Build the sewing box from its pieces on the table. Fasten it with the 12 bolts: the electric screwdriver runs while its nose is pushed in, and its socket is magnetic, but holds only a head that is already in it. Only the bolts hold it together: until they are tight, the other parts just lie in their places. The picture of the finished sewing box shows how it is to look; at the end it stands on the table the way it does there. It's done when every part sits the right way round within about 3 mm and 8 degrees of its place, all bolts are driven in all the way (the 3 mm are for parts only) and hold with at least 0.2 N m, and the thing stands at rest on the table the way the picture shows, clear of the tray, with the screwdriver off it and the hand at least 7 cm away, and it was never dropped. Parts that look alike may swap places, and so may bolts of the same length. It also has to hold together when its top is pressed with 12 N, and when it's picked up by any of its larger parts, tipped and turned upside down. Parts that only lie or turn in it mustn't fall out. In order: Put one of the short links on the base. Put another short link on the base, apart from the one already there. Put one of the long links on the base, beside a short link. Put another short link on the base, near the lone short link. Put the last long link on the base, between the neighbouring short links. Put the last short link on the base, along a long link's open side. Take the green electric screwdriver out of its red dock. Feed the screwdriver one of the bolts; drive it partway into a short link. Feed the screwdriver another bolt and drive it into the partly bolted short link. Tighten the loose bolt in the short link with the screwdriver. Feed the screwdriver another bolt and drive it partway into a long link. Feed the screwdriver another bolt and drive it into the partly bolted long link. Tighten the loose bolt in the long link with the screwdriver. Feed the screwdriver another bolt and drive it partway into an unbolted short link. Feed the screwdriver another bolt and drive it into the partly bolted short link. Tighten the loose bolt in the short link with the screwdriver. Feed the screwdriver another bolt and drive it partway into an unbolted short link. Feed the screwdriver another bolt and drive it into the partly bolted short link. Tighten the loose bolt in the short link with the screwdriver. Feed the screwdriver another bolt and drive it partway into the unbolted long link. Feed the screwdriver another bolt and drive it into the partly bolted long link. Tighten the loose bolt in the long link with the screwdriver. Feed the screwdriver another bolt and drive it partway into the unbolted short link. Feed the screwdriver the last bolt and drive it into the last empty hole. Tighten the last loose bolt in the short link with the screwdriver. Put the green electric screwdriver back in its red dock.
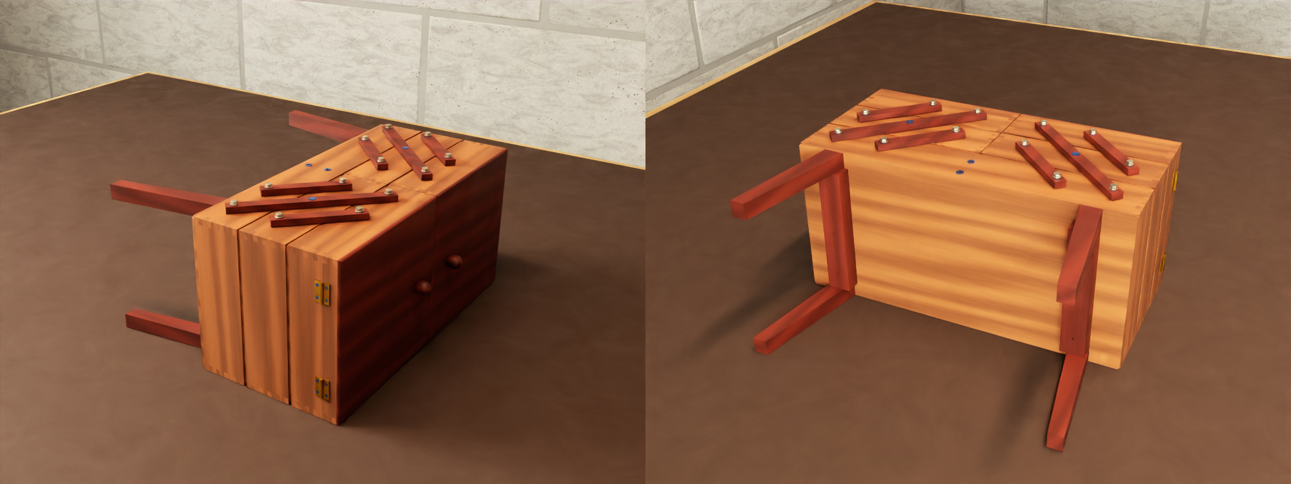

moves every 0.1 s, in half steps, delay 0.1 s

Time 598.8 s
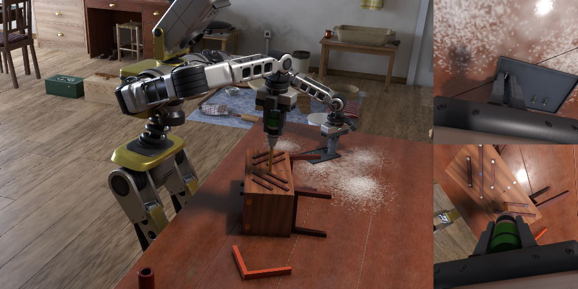C524 R547644603499600500587501450037e487593563 L623715720500600500416500446008e560636746

hold
hold
hold
hold
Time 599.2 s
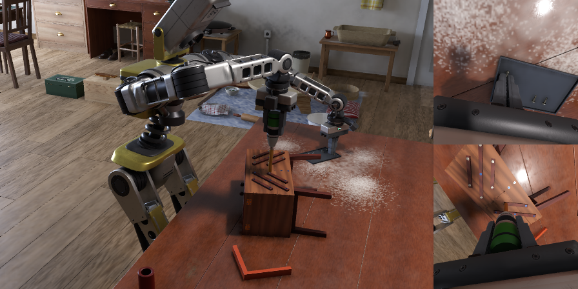C524 R547644603499600500587501450037e487593563 L622715721500600500416500446002e560636746

hold
hold
R499502502
R499500502
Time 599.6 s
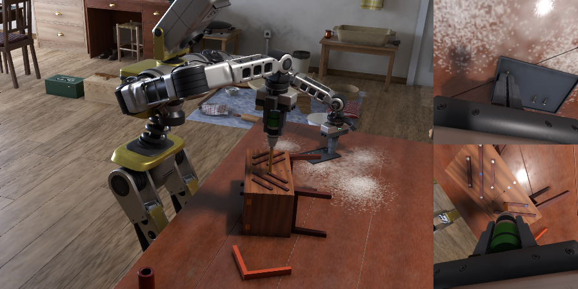C524 R547644603499600500587500450037e487593562 L623715721500600500416500446002e560636746

R502500501
R503500499
hold
hold
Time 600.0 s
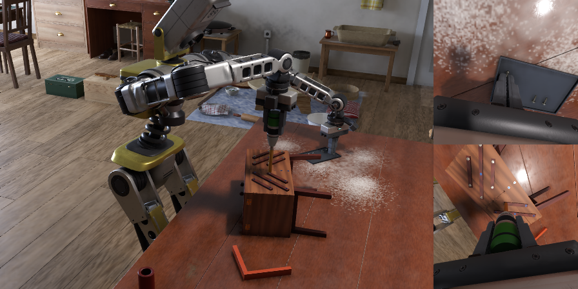C524 R547643603499600500587501450037e487593563 L623715720500600500416500446002e560636746

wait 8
R500502500500498500500
R500502500500492500500
R500500500501488498500
R500490500
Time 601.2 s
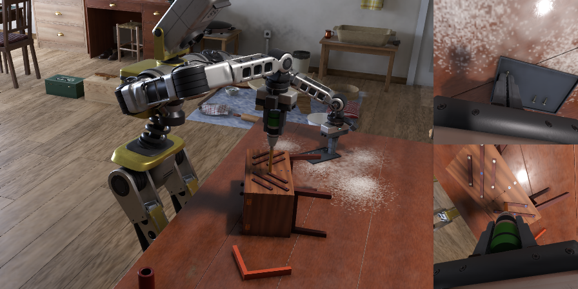C524 R547643603499600500589501454037e487593562 L623715721500600500416500446002e560636746

R500482500
R500480500
hold
R500498500
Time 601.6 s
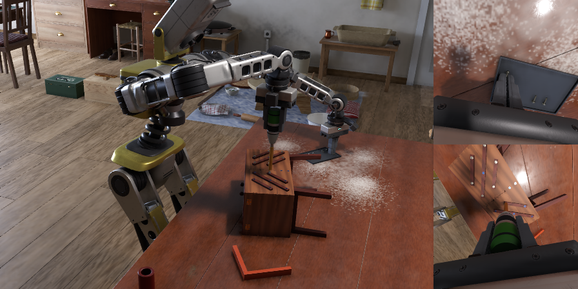C524 R547641603500600500589500455037e487592562 L623715720500600500416500446002e560636746

hold
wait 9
R500496500
R500490500 L500492500
R500484504 L498480499
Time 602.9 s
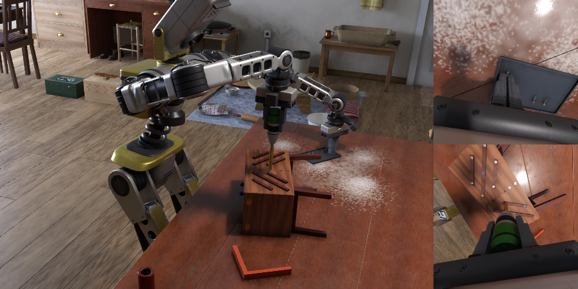C524 R547641603500600500589500455037e487592563 L623715720500600500416500446002e560636746

R502476515505500496500 L490464494500504500500
R508474530511500493500e496490507 L475452483500510500500
R513478545518502490500 L458444468500518500500e485470533
R517484557521502489500 L447442457499524502500
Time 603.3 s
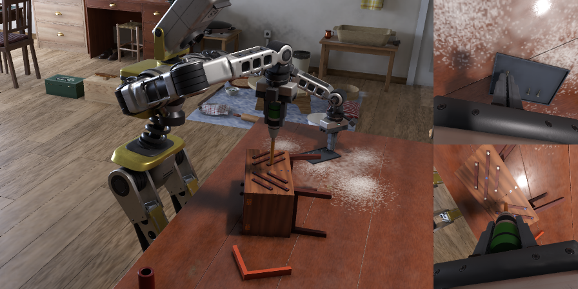C524 R548636607503600506589500455037e487591564 L619707718500600500413500451002e557631752

R519486558523502488500 L438438451499528502500
R517490557523502488500 L436438450499530502500
R515492558523502488500 L434438447499530502500
R518494560523504488500 L433440444502530501500
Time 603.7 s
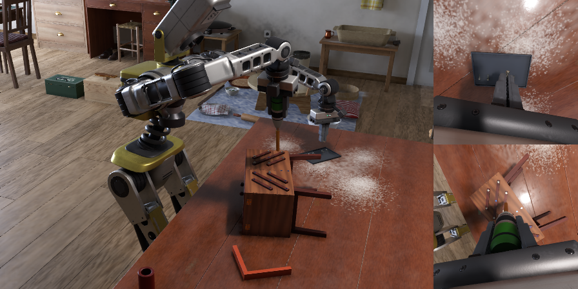C524 R552634620512597523588500453037e488593564 L606693707500600500405500470002e554627757

R521496562524504487500 L431440447502528501500
R522500564523502486500e511510502 L430442449499528502500
R522500564523502486500 L435444449492530502500
R522502560523502488500 L440452448485532502500
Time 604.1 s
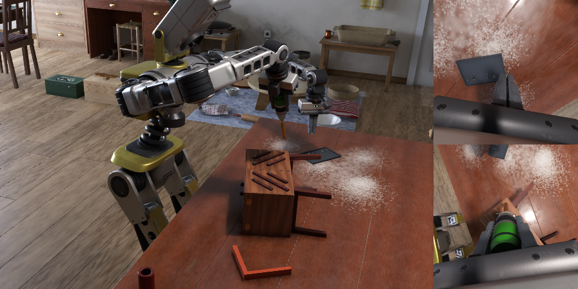C524 R556634633522590538587500451037e491596565 L591680696500600499400500491002e553624758

R519504553521502489500 L454466449470532503500
R517504545515502490500 L466478447457532505500
R513506533510502494500 L474486450451532508500
R509510520 L477488449447532510500
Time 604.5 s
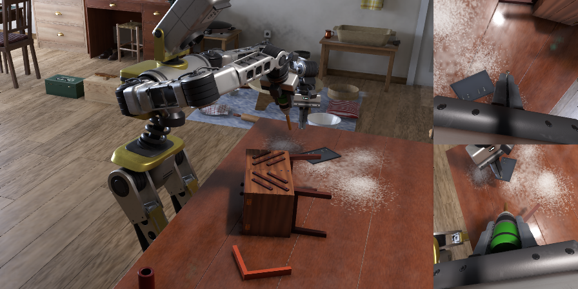C524 R560635644529582550587500450037e494599566 L582674685495597476401499515002e549624762

R506510510 L477488449447532515500
R503508507 L475488448448532518500
L476488451451530520500
L478488454459528518500
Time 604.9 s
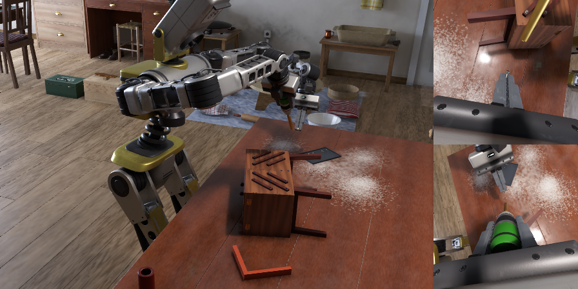C524 R561637647529581550586501450037e495600567 L577671674476580444408499539001e548626763

L480492463471520513500
L483496474484510507500
L487498483493504503500
L492498490
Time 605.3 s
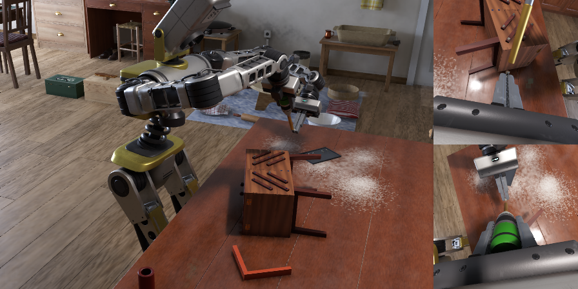C524 R561637647529581550586501450037e495600567 L573670667462566435413500550002e551628760

L496500495
hold
hold
hold
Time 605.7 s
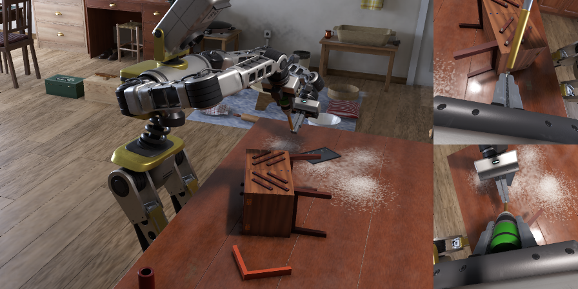C524 R561637647529581550586501450037e495600567 L572670666462566435413500550002e551628760

hold
L500498500
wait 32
R502498501
R502500504
R503502507
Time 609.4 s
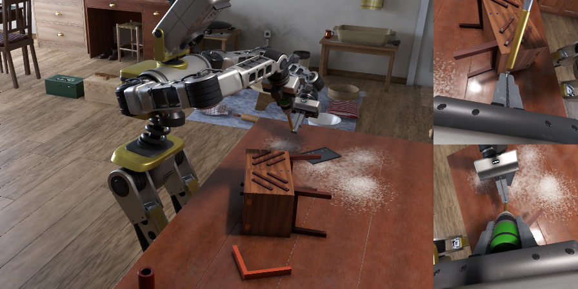C524 R562637647529581550586501450037e496600568 L573669666462566435413500550002e551628760

R505506508
R507508509
R505508508
R502508508501500498500
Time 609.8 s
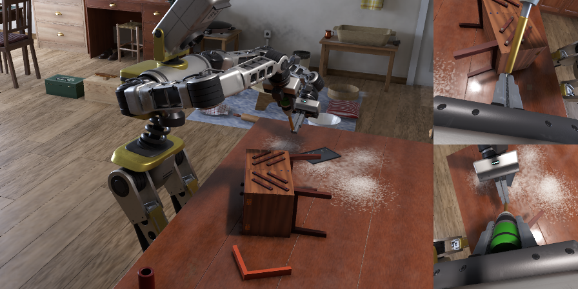C524 R563639648529582550586501450037e497601569 L573670666462566435413499550002e551628760

R502512508
R504512509
R505512508
hold
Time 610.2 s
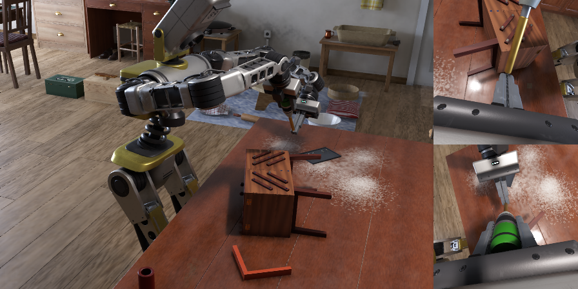C524 R563640649529581550586500450037e498601570 L573670666462567436413499550001e551628760

hold
hold
R498504503
R497500501
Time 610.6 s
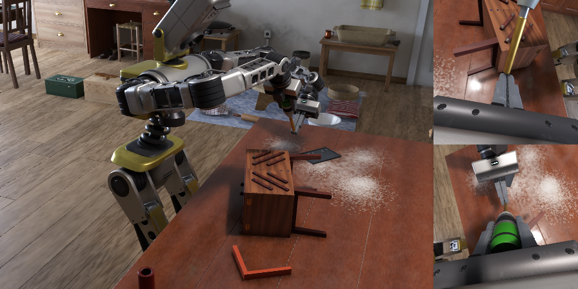C524 R563640649529581550586500450037e497601569 L573670666462567436413499550001e551628760

R496496500
R497496498
hold
L499496497
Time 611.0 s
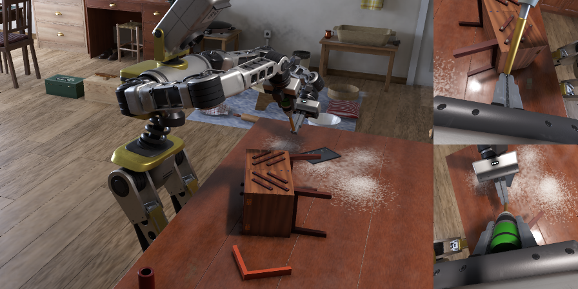C524 R563639648529581550586500450037e497601569 L573670666462566435413499550001e551628760

hold
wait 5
R497500501
hold
R500502504
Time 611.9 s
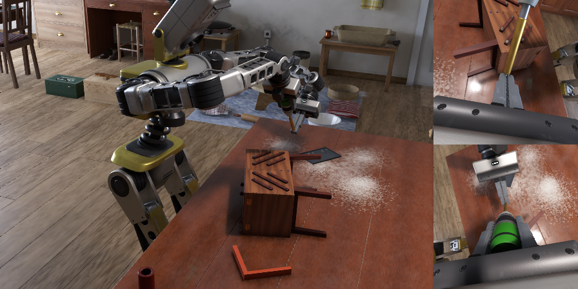C524 R563639648530581550586500450037e497601569 L573670666462566435413499550001e551628760

R502506508
R502510508
R501510505
hold
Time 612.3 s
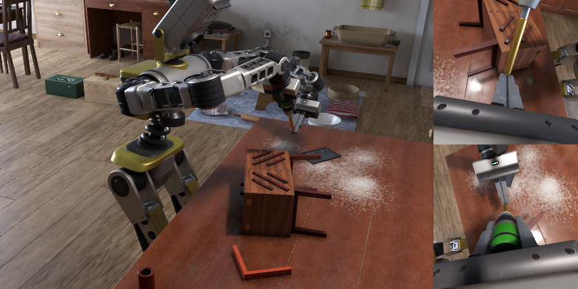C524 R563640649529581550586500450037e497601569 L573670666462566435413499550001e551628760

R499504502
R498498499
R498496496
hold
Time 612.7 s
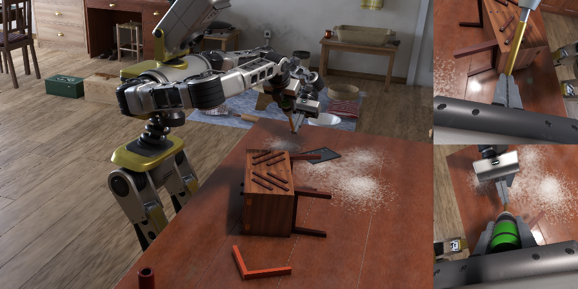C524 R563639649529581551586500450037e497601569 L573670666462566435413499550001e551628760

hold
hold
hold
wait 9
L500500500500500500514
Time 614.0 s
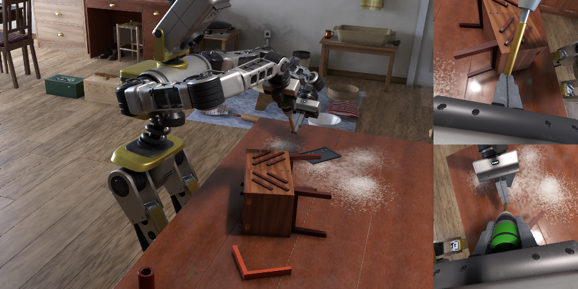C524 R563640649529581551586500450037e497601569 L573670666462566435413500550000e551628760

L500500500500500500512
hold
hold
hold
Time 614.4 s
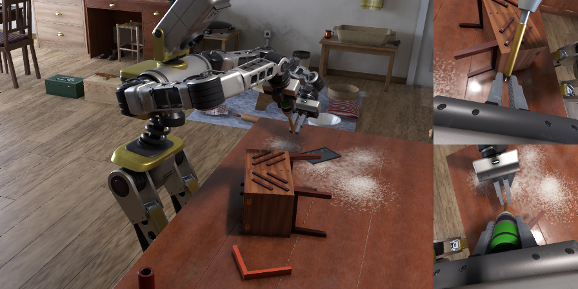C524 R563640649529581550586500450037e497601569 L573670666462566435413500550012e551628760

R501494498
R499490495 L499498502
R495486492 L501492505
R491482483497500501500 L506488513501498498500
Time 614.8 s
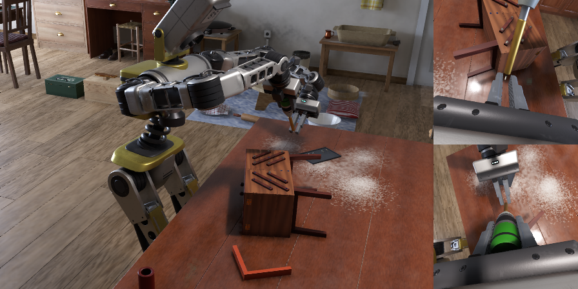C524 R562638648529581551586500450037e496601568 L573669666462566435413499550012e551628760

R489480468492500505500 L513490522508494495500
R489480452489500507500 L518500529518488492500
R490484438486500508500 L523518532532480486500
R488488430482500510500 L525530536542472481500
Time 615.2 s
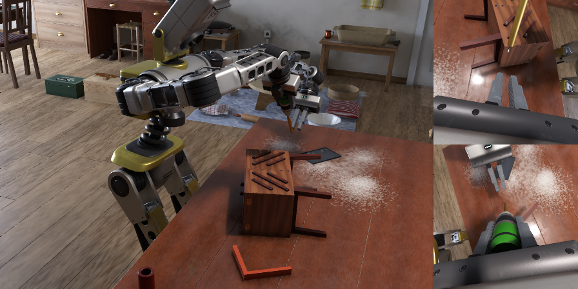C524 R560635638525586544586500450037e493598566 L576669672472576441409499542012e549626762

R490490427481500512500 L526534539549468480500
R491490429481498512500e486478496 L527534541551468484500
R493494430479498511500 L526534543552468487500
R492494432480500509500 L525534545553466490500
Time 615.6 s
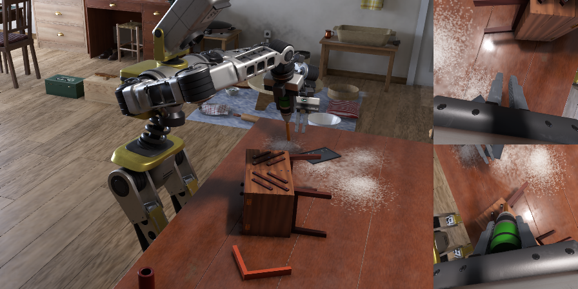C524 R558633623517594531587501450037e490594565 L582677681493595470402499519012e551625760

R489494433480500509500 L521532543548462494500e526496471
R492492432481500512500 L517528538540458496500
R493492433481500512500 L515520530526452499500
R492494435479500511500 L512516523513444501500
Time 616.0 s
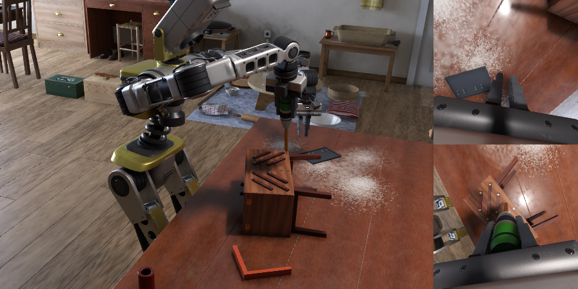C524 R556632608509598517587501450037e489592565 L586683689500600498401500487012e555625755

R490496431479500511500 L509514517504440500500
R489500433482500510500 L510514515500436500500
R494504440485500510500 L510514515500434500500
R500506453487500506500 L509514517500434500500
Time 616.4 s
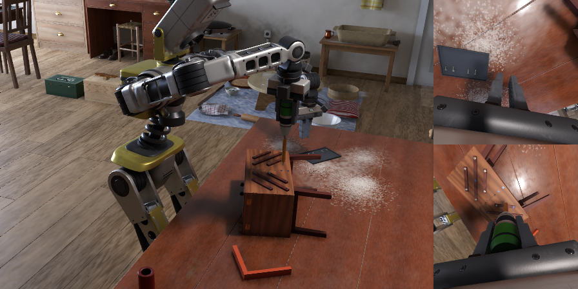C524 R555632594501600504587501450037e488591565 L588686693500600500417500444012e554626756

R505510473 L509514517500436500500
R508510486497500501500 L509514517500436500500
R508508491 L510514518500436500500
R505504496 L510514518498434499500
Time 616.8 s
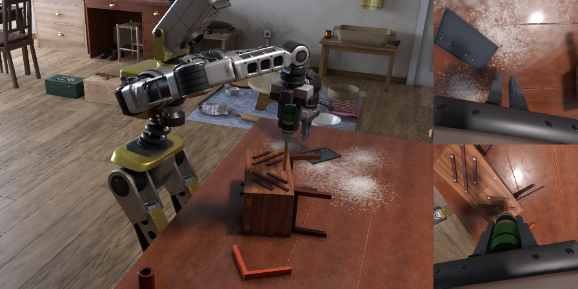C524 R556635589500600500587500450037e489592565 L590689696500600500453500412012e553626758

L510512515498434499500
L510512515500436500500
L512512519500436500500
L511514521500436500500e497494505
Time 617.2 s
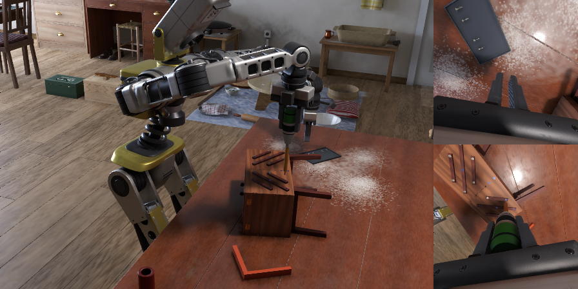C524 R556635589500600500587500450037e489592565 L592692700500600500500500400012e552627759

R500498500 L510514518500436500500
L511512513500438500500
L511514513500436500500
L510514515500436500500
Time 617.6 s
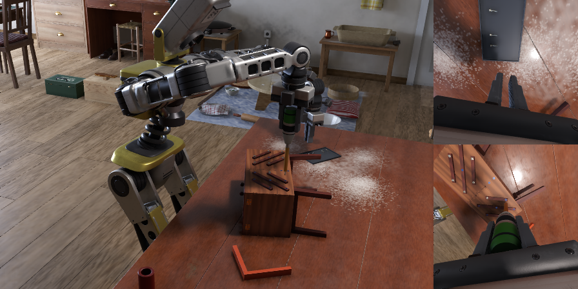C524 R556635589500600500587500450037e489592565 L594695703500600500546500411012e551627760

L509514517500436500500
L510514515500436500500
L510514515500434500500
L509516517500434500500
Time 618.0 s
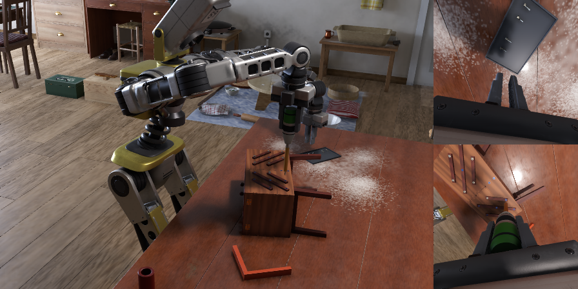C524 R556635589500600500587500450037e489592565 L596698707500600500582500443012e551628760

L509516517500436500500
L510514518500436500500
L510512518500436500500
L510512518500438500500
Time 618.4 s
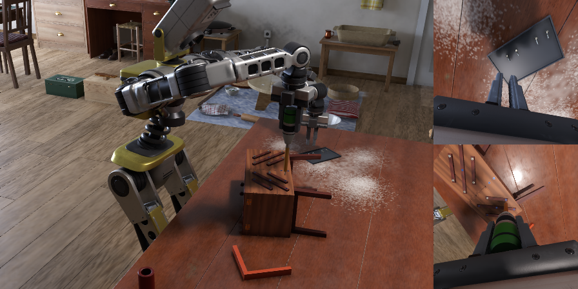C524 R556635589500600500587500450037e489592565 L599701710500600500599500488012e550628761

L509516517500442500500
L506518513500452500500
L504520509501468498500
L501518505501482498500
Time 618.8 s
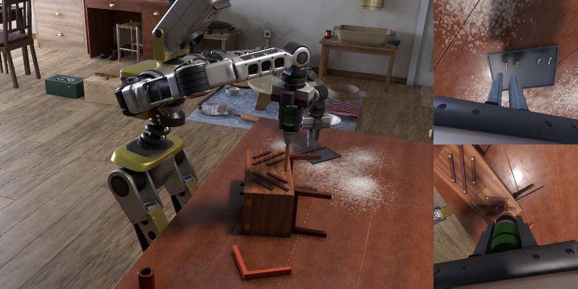C524 R556635589500600500587500450037e489592565 L600705713500600500597500523012e550629761

L501514503
L500510500
hold
hold
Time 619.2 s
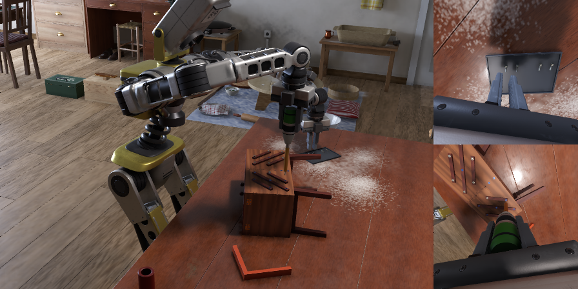C524 R556635589500600500587500450037e489592565 L600707713500600500597500526012e550630760

hold
hold
hold
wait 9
R500500500
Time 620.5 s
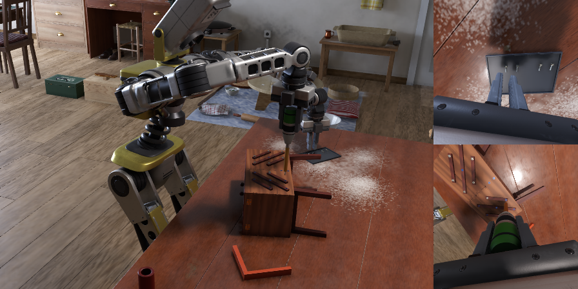C524 R556635589500600500587500450037e489592565 L600707713500600500597500526012e550630760

R501506503
R502512504
R503516507
R503516507
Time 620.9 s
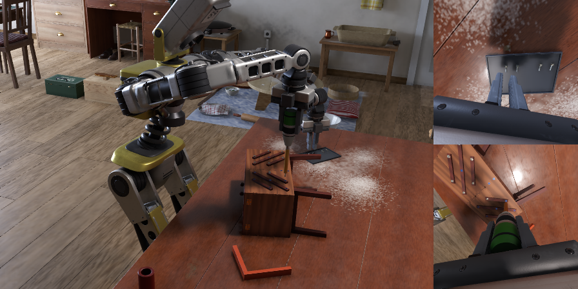C524 R557638590500600500587500450037e490593565 L600707713500600500597500526012e550630760

R501512503
R500506500
R499502497
R501502498
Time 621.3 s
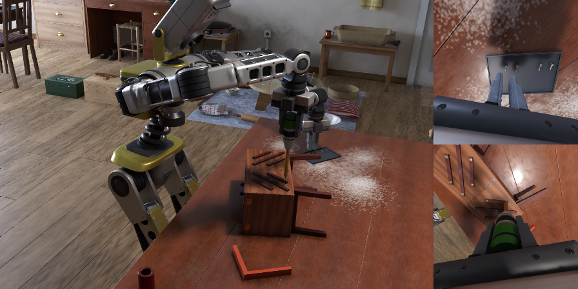C524 R557640590500600500587500450037e490594565 L600707713500600500597500526012e550630760

R500502500
R500502500
R500502500
R500502500
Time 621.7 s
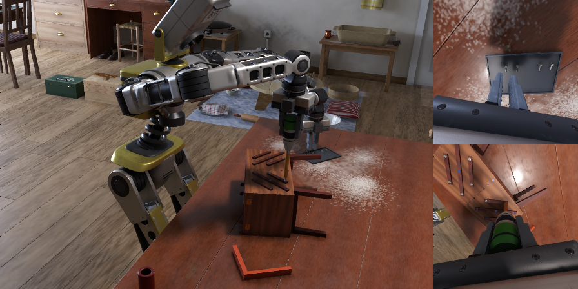C524 R557641590500600500587500450037e490595564 L600707713500600500597500526012e550630760

hold
R500500500
hold
hold
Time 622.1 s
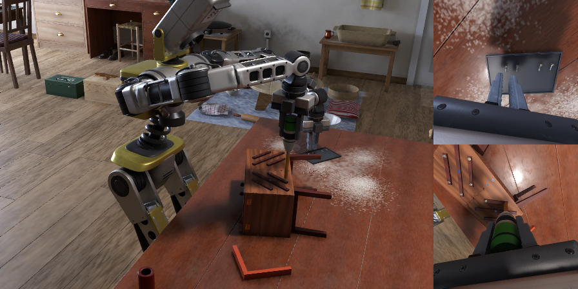C524 R557641590500600501587500450037e490595564 L600707713500600500597500526012e550630760

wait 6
R500500500
R500502500
R500502500
R500500500
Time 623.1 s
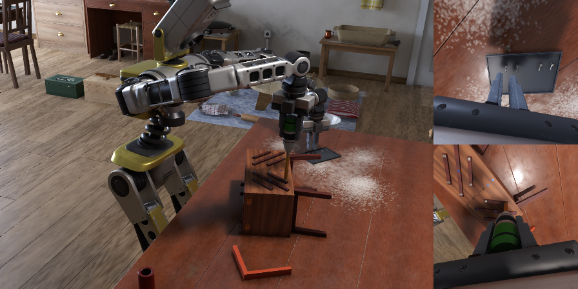C524 R557642590500600501587500450037e490595564 L600707713500600500597500526012e550630760

R500500500
R500500500
R500502500
hold
